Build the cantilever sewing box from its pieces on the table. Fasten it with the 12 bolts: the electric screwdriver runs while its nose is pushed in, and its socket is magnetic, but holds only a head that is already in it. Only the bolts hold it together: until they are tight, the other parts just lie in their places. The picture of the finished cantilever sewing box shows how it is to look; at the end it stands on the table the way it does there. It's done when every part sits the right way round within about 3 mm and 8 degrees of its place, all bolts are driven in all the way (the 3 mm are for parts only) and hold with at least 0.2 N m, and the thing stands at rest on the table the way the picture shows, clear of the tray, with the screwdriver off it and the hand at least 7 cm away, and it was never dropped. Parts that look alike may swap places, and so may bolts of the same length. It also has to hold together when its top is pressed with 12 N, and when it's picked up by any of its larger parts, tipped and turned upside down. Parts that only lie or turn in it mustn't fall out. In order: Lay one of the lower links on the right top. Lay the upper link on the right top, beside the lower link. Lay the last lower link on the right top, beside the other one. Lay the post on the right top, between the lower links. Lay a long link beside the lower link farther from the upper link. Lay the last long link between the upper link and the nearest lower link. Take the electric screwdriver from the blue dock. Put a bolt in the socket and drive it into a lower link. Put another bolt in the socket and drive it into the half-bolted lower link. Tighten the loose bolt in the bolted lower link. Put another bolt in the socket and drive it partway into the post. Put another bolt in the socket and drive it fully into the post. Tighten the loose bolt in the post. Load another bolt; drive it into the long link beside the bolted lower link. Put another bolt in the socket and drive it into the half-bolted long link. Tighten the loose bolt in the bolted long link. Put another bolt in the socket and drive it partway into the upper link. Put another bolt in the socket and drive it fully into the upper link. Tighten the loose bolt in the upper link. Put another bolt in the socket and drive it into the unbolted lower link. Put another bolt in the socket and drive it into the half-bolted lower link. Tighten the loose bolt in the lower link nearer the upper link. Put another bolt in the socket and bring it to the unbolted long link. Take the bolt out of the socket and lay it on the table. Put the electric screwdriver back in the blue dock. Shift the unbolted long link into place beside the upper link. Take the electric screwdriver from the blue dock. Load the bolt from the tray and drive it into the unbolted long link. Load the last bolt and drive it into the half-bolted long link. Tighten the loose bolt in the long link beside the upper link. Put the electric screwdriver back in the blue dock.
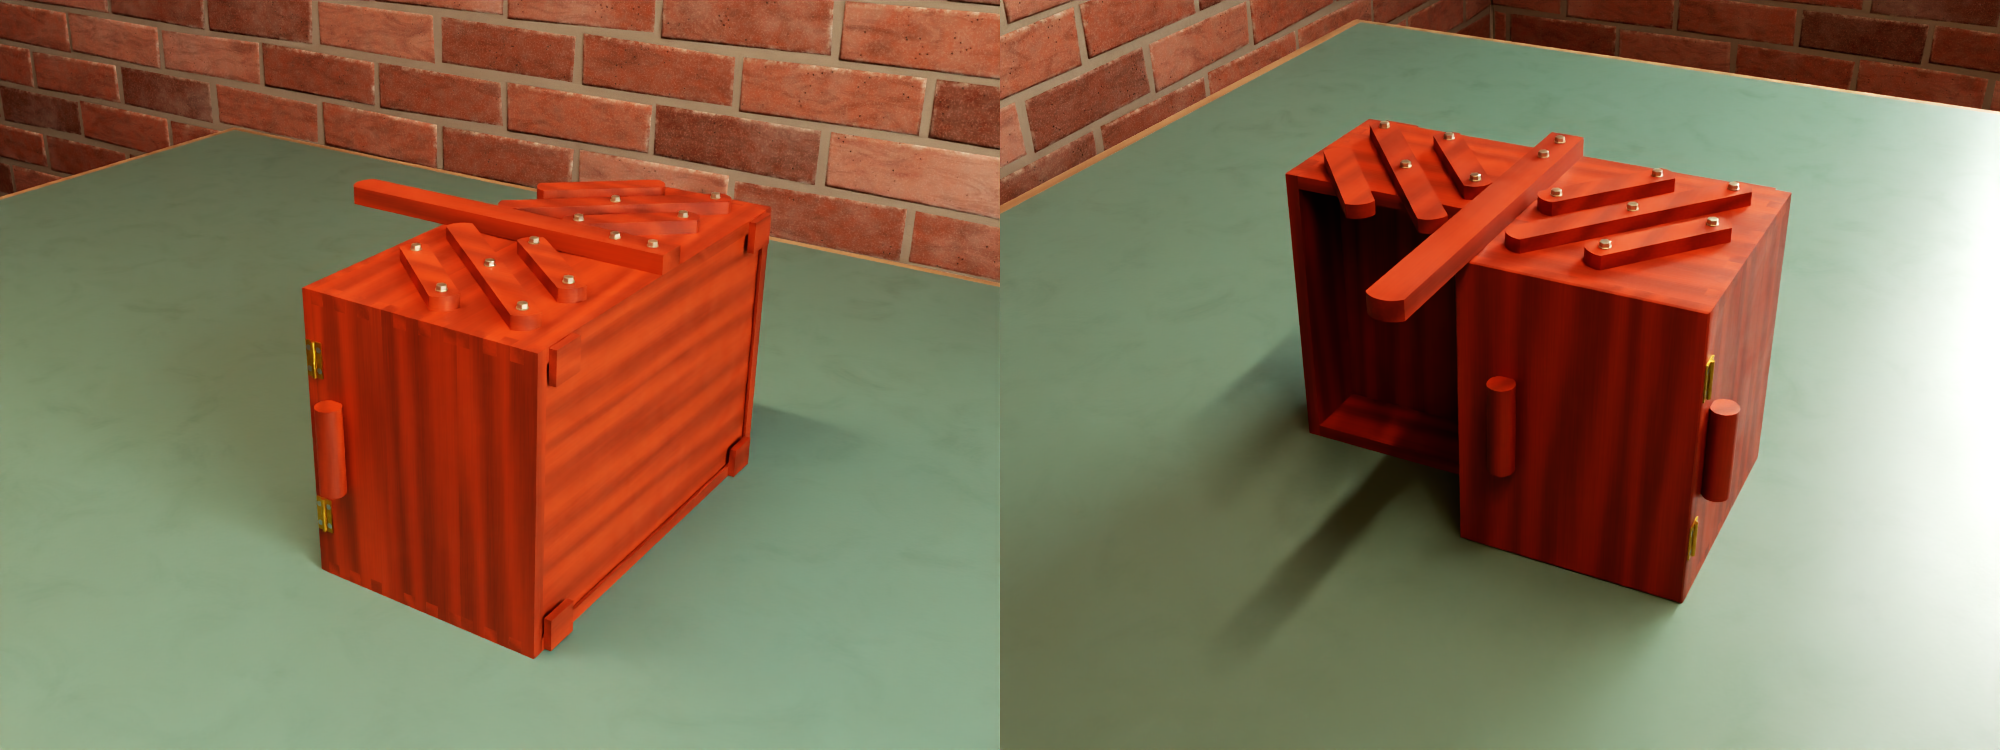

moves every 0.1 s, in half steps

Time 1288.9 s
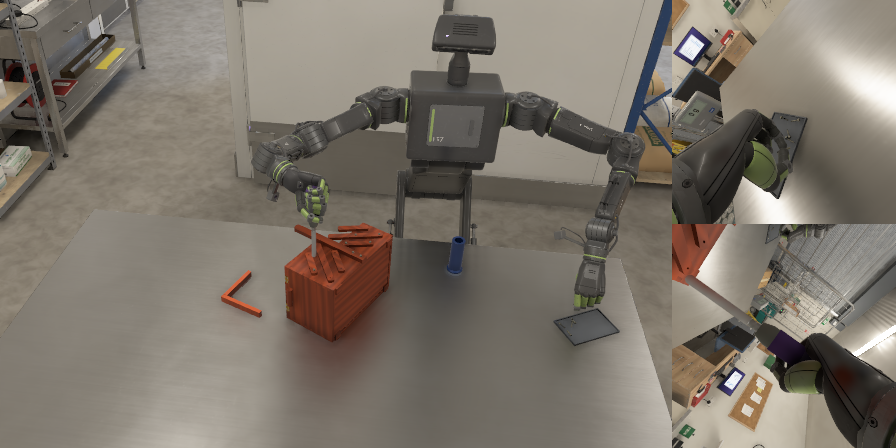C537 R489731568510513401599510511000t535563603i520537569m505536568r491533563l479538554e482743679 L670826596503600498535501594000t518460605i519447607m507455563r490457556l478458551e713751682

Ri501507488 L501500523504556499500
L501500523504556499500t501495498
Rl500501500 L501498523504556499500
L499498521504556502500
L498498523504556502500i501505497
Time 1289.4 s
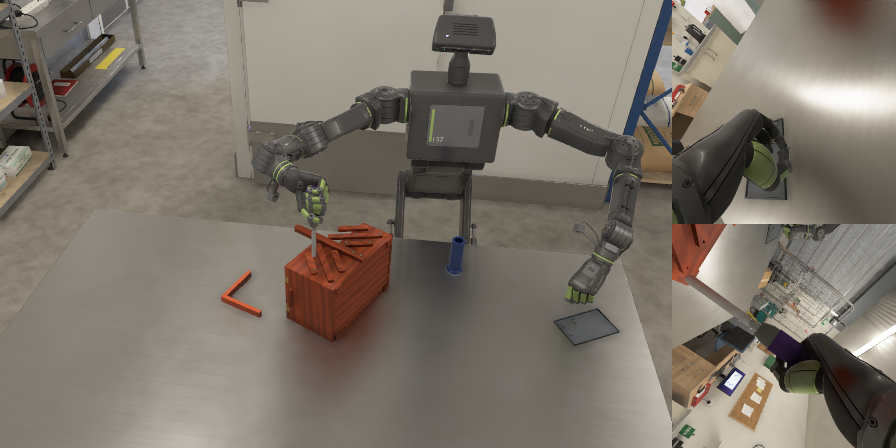C537 R489731568510513401599510511000t535563603i520537569m506536569r491533564l479538554e482743679 L670826602503600501580497560000t518459606i519447607m507455563r490457556l478458551e712754681

L499500524504558502500e482510476
Rm500508491 L501500523506558501500
L501498520506556501500
L501496520506556501500
Rl501499500 L501498523506556501500
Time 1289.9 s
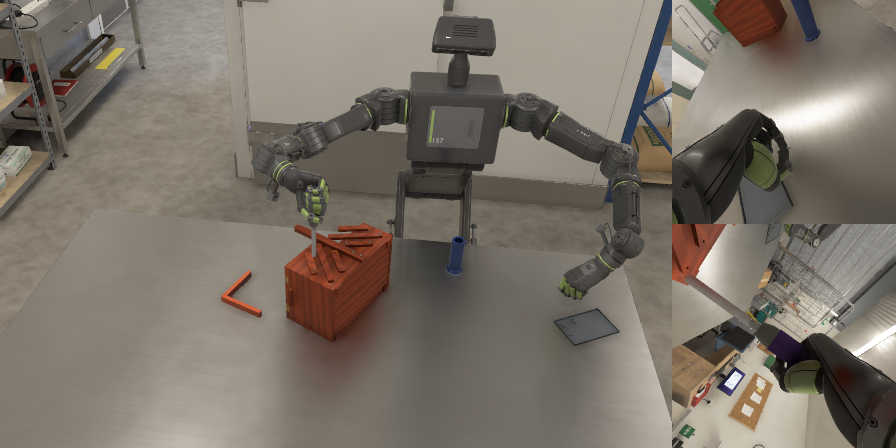C537 R489731568510513401599510511000t535563603i520537569m506536569r491533564l479538554e482743679 L670826608503600504599496511000t518459606i519447607m507455563r490457556l478458551e707757675

L501500523506554501500
L501500523506554501500
Rm499508491 L501500523506556501500e461500465
L501500523506556501500
L499502521506554501500
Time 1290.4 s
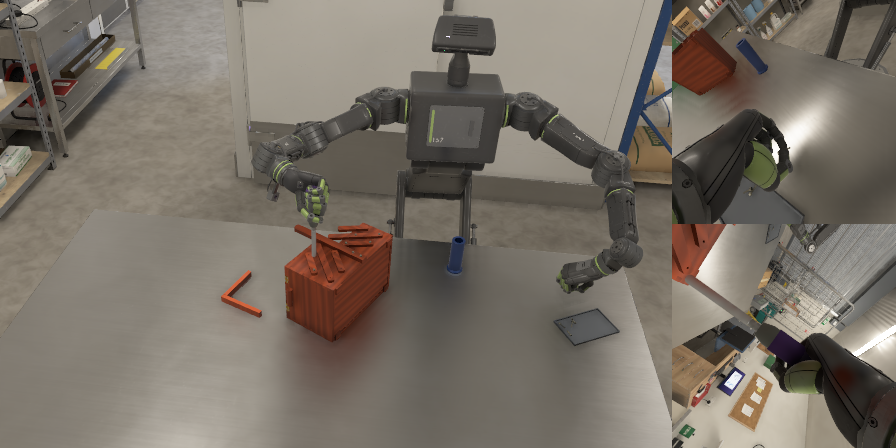C537 R489731568510513401599510511000t535563603i520537569m505536569r491533563l479538554e482743679 L670827613505600507592498460000t518459606i519447607m507455563r490457556l478458551e698758667

L501508523506554501500
L501516520504546502500
L500524513503530500500
Rl500501500 L501526507502514499500
L501524504
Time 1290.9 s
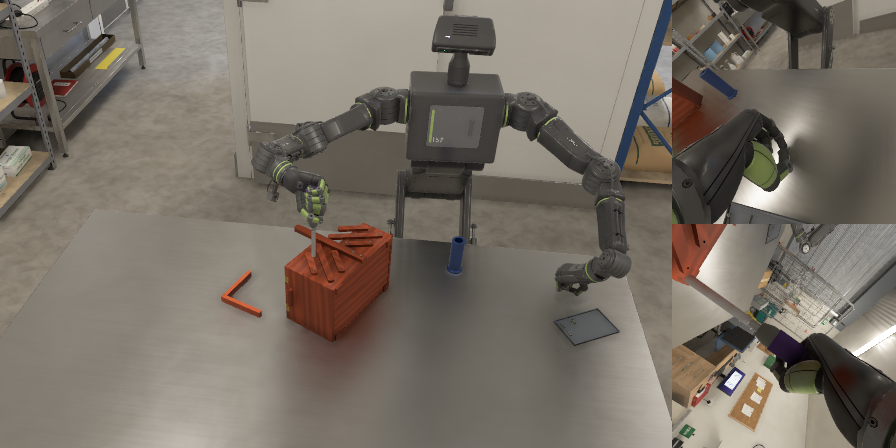C537 R489731568510513401599510511000t535563603i520537569m505536569r491533563l479538554e482743679 L670832617507599508573500431000t518459606i519447607m507455563r490457556l478458551e691761663

L503516503t500498499i500502499
Rm500508490 L501506502500500500500t500501500i500499500
Lt500503500i500497500
L500498503t500504500i500496500
Ri501508489m501508491 Li500496500m500501503r500501502l500501501
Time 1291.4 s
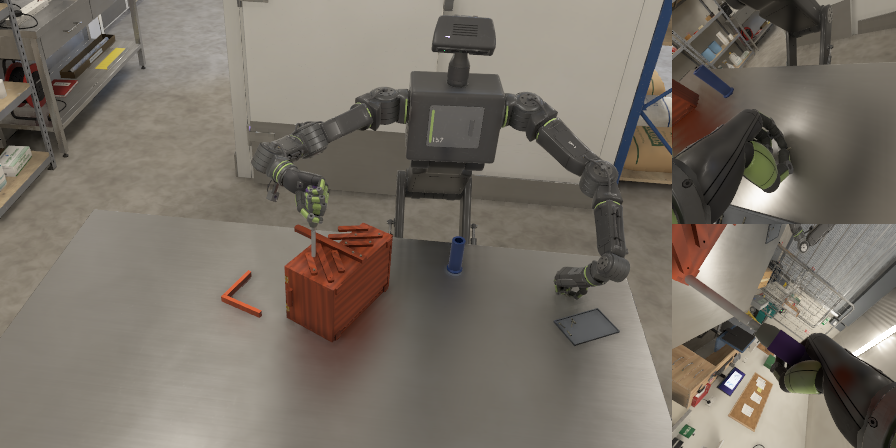C537 R489731568510513401599510511000t535563603i520537569m505536568r491533563l479538554e482743679 L671834617507599508572501431000t518462606i519444607m507455563r490457556l478458551e690762662

Lt500503500i499497500m500501506r500503503l500500503
Lr500501505l500501503
Rl501499500 Lm500500506r500501503l501502506
Lm500500506r500499505
Lm500500502r500501505l500500503
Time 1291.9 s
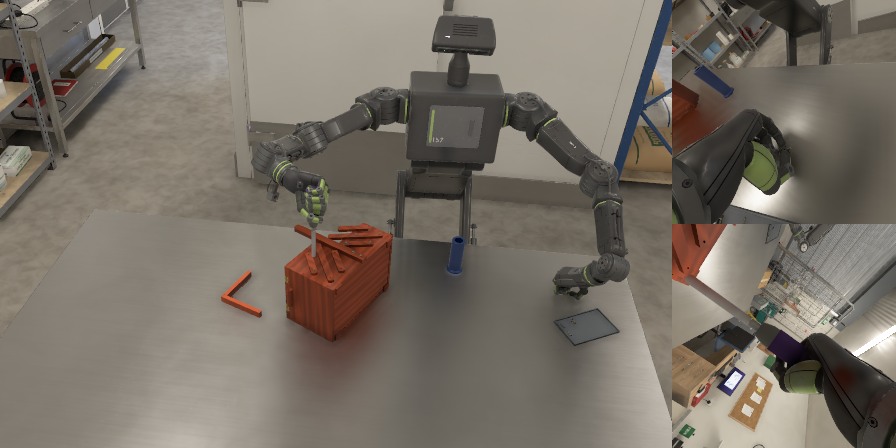C537 R489731568510513401599510511000t535563603i520537569m506536569r491533564l479538555e482743679 L671834617507599508572500431000t518464606i518441608m507457571r490459561l479460557e690762662

Lm500500502r500501505l500500502
Lm500500502
hold
Rm500508491 Ll500501501
Rl500501499
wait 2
Rm499508490
Ri502507489l501500500
hold
L500496503
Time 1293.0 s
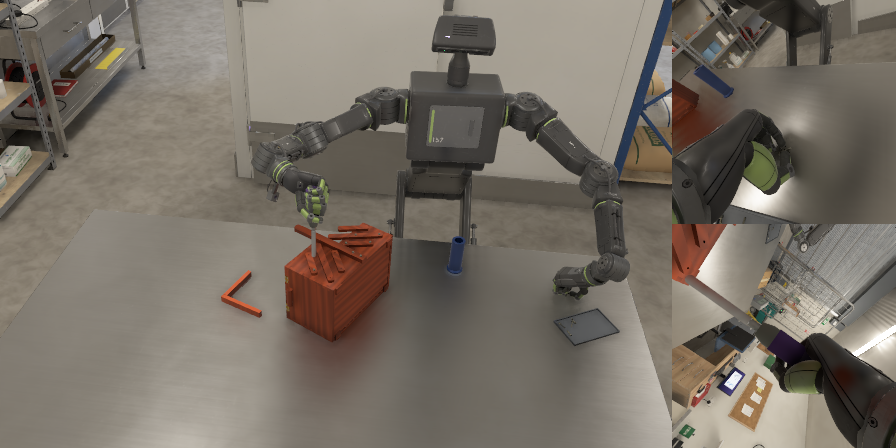C537 R489731568510513401599510511000t535563603i520537569m505536568r491533564l479538554e482743679 L671834617507599508572500431001t518465606i518441608m507457574r490460566l478461560e690762662

L500494503
Rl500500501 L501486502498496501500
L503472503498490501500
Rm500508491 L504470505498470501500e534480519
Rl501500500 L504480505495446504500
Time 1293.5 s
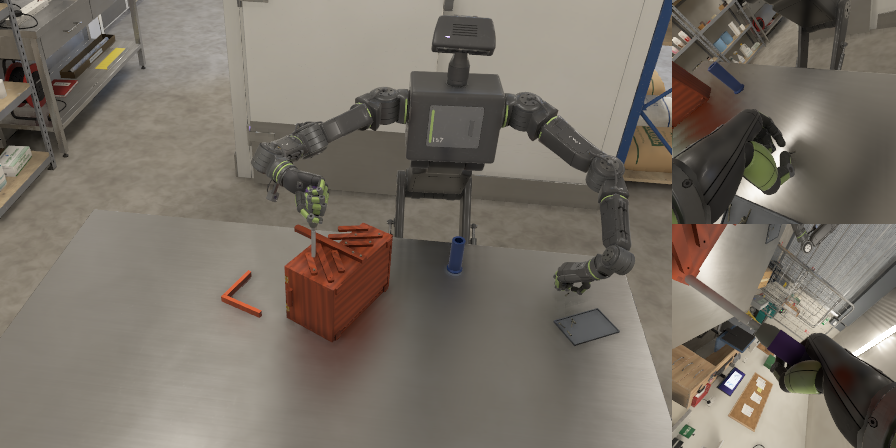C537 R489731568510513401599510511000t535563603i520537569m505536569r491533564l479538555e482743679 L671829617505600508583500444001t518465606i518441608m507457574r490460566l478461560e695759665

L505490506494432505500
Ri501507489l500499500 L508494506494426505500
L508496506494424505500
L505498506494426505500e557488569
L505498506495426507500
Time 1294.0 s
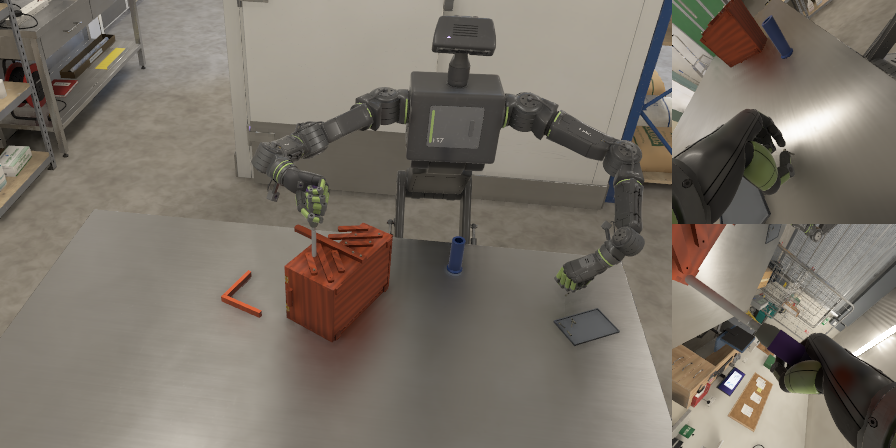C537 R489731568510513401599510511000t535563603i520537569m505536569r491533564l479537555e482743679 L672829618498600504600502501001t518465606i518441608m507457574r490460566l478461560e712757682

Rm501508491 L505498506494426508500
L506498508495424507500
L506498508497424505500
L505500506498430507500e521476545
Rl500501500 L504498505499438508500
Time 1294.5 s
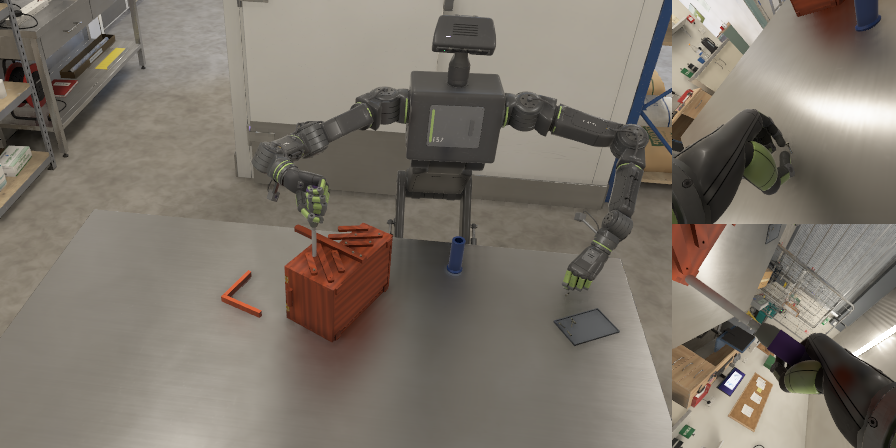C537 R489731569510513401599510511000t535563603i520537569m506536569r491533564l479537555e482743679 L673829619492600497576508564001t518465606i518441608m507457574r490460566l478461560e722752698

L504496505499444508500
L502500506501450507500
Rm500508490 L501496504501456507500
L501498504501460507500
L502498506501458507500
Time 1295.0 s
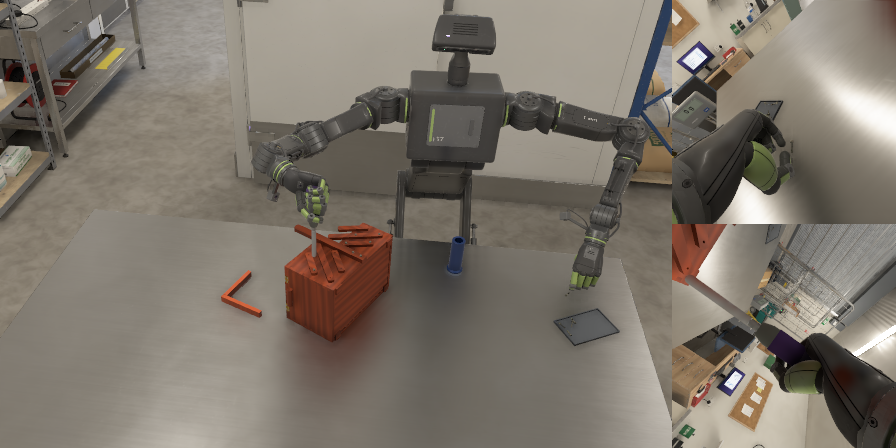C537 R489731568510513401599510511000t535563603i520537569m506536568r491533564l479538555e482743679 L673829620487599493537511592001t518465606i518441608m507457574r490460566l478461560e724749703

Rm499508491 L502498506502454509500e503518516
L504498505502450509500
L507500505503444510500
Rl501499500 L505496503503436513500
L505498503501430514500
